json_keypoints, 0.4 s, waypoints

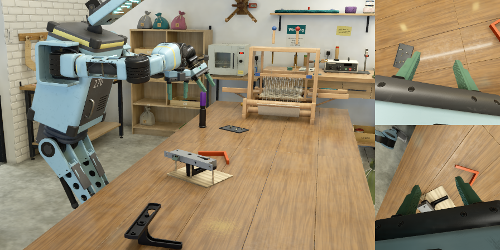R 459 28 284, 0 1 -100, 71 70 1, 70. L 540 350 283, 57 0 -82, -41 -86 -29, 67. Base. Camera 960 -1847 637, -23 94 -24, 97 24 1
{"right": {"points": [458.0, 27.5, 404.2, 426.6, -3.6, 283.9, 490.5, 59.9, 284.5]}, "left": {"points": [471.4, 350.4, 380.8, 522.3, 312.4, 270.1, 558.3, 387.5, 295.0]}, "base": [0.0, 0.0, 0.000]}

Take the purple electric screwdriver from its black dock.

{"right": {"points": [458.0, 28.0, 404.2, 426.6, -3.2, 283.9, 490.5, 60.2, 284.5]}, "left": {"points": [471.5, 351.1, 380.7, 522.2, 312.7, 270.1, 558.4, 387.8, 294.8]}, "base": [0.0, 39.5, 0.000]}
